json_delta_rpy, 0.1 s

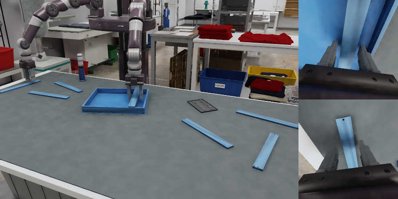R 520 -410 36, 0 0 -100, 15 99 0, 50. L 536 362 35, 0 0 -100, -33 94 0, 50. Base. Camera 1643 933 532, -85 -37 -38, -40 92 0

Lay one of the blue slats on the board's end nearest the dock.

{"left": {"position": {"x": -0.1, "y": 0.5, "z": -0.1}, "grip": 0.11}}
